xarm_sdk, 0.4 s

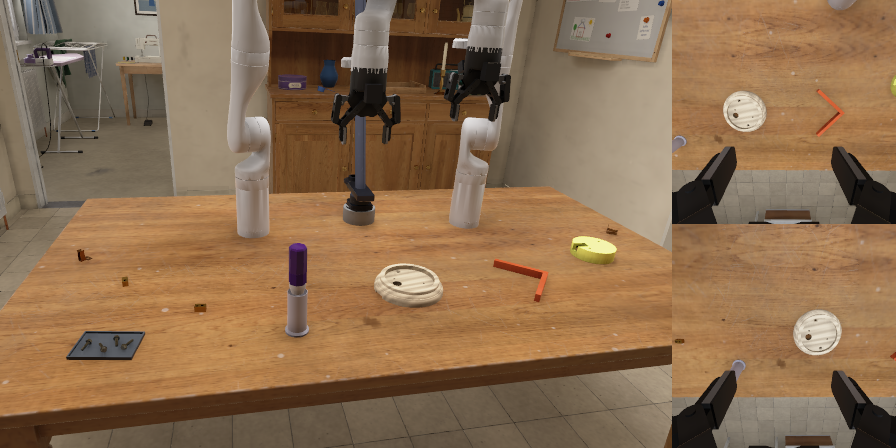R 363 -97 346, 0 0 -100, 0 100 0, 85. L 339 163 391, 0 0 -100, 0 100 0, 85. Camera 1357 -371 578, -90 20 -39, 20 98 4
right.set_servo_cartesian([363.2, -97.2, 346.1, 179.9, -0.1, 180.0])
right.set_gripper_position(849)
left.set_servo_cartesian([338.7, 163.2, 391.1, -179.8, -0.3, -180.0])
left.set_gripper_position(850)

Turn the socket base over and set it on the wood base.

left.set_servo_cartesian([342.8, 167.0, 388.1, -180.3, -0.7, -176.0])
